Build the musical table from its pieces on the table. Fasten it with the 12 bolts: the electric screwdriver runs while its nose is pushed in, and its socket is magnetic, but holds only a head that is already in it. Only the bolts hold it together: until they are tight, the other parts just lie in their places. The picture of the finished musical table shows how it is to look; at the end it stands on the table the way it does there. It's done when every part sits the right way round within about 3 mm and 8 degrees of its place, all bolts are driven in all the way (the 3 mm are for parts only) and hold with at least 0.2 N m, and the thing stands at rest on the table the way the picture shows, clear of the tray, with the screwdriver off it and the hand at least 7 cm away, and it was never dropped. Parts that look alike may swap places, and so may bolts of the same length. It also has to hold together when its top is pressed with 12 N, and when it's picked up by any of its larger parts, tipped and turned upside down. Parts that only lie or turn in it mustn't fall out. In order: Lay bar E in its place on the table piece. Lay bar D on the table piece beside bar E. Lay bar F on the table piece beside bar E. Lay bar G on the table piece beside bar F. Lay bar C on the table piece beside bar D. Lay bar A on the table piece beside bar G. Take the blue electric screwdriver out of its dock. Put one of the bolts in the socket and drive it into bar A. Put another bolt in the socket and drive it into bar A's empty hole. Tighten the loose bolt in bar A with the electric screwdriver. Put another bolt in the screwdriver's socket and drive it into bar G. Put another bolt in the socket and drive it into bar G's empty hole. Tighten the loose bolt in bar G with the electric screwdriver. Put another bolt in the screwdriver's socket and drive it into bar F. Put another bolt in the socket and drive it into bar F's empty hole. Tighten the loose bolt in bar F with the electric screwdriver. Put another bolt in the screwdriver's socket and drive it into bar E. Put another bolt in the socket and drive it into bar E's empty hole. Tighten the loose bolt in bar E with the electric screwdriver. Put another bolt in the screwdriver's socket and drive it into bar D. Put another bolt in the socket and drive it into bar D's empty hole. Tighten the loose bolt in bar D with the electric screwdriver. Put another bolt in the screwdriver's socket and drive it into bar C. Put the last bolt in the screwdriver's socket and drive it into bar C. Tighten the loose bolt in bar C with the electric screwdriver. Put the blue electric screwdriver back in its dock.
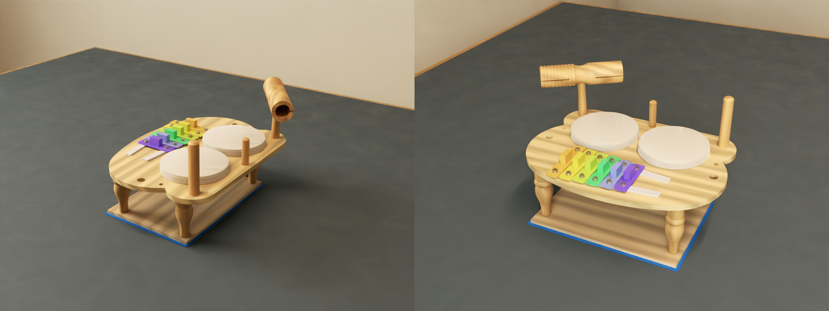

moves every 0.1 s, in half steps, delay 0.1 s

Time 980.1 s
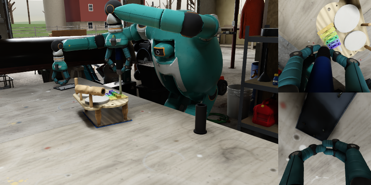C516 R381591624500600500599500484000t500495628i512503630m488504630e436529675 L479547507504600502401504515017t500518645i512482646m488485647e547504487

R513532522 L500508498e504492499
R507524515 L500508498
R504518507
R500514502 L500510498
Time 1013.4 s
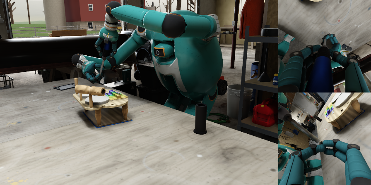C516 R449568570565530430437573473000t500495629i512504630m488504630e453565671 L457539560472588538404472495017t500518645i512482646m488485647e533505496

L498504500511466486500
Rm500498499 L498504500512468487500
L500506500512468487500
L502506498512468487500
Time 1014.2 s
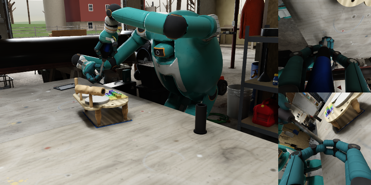C516 R449568570565530430437573473000t500495629i512505630m488504630e453565671 L457541560470587539415495447017t500518645i512482646m488485647e534506495

L502500502
hold
L499498504
L497498505
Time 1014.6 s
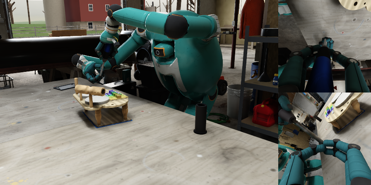C516 R449568570565530430437573473000t500495628i512505630m488504630e453565671 L457541560470587539416495445017t500518645i512482646m488485647e534506495

L495498503
L494498499
L497500496
L501502494
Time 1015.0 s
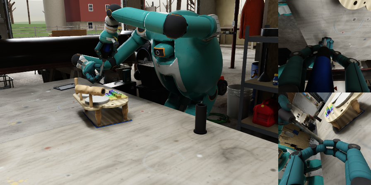C516 R449568570565530430437573473000t500495628i512505630m488504630e453565671 L456541560470587539416496446017t500517645i512482646m488485647e534506496

L503502495
L504502499
L505500503500500500500
L503498505
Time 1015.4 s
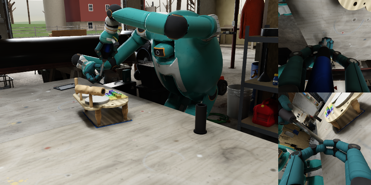C516 R449568570565530430437573473000t500495629i512505630m488504630e453565671 L457541560470587539416496446017t500518645i512482646m488485647e535506495

L499498506
L495498507
L495498503
L496500499500502500500
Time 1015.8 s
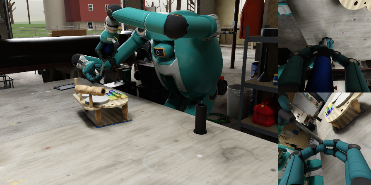C516 R449568570565530430437573473000t500495628i512505630m488504630e453565671 L457541560470587539416495445017t500518645i512482646m488485647e534506496

L498500498497514505500
L500500498492526512500
L502500500489532514500
L502500502489534514500
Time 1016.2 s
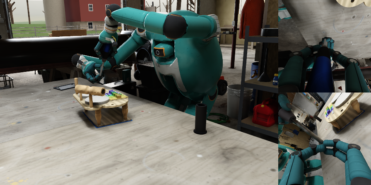C516 R449568570565530430437573473000t500495629i512505630m488504630e453565671 L457541560471587539409487461017t500518645i512482646m488485647e534506496

L500500502488532513500
L500500502488532513500
L500500502488534513500
L500500502488534513500
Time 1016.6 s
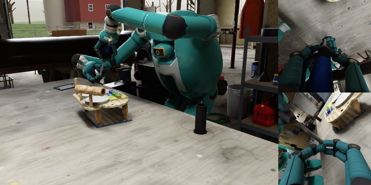C516 R449568570565530430437573473000t500495629i512505630m488504630e453565671 L457541560472588538404475486017t500518645i512482646m488485647e533507496

L500500502488532513500
L500500502488532513500
L500500502488534513500
L500500502488534513500
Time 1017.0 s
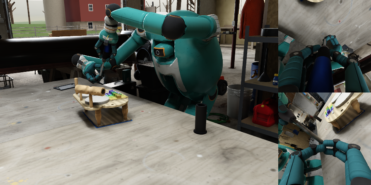C516 R449568570565530430437573473000t500495628i512505630m488504630e453565671 L457541560473589537406467509017t500518645i512482646m488485647e532507497

L500500502488532513500
L500500502488532513500
L500498502488534513500
L500500502488534513500
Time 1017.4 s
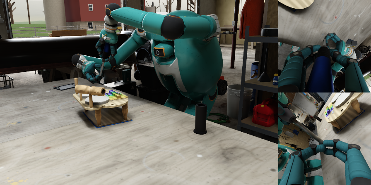C516 R449568570565530430437573473000t500495629i512505630m488504630e453565671 L457541561473590535417460539017t500518645i512482646m488485647e531507497

L500500502488532513500
L500500502490530512500
L500500500494520509500
hold
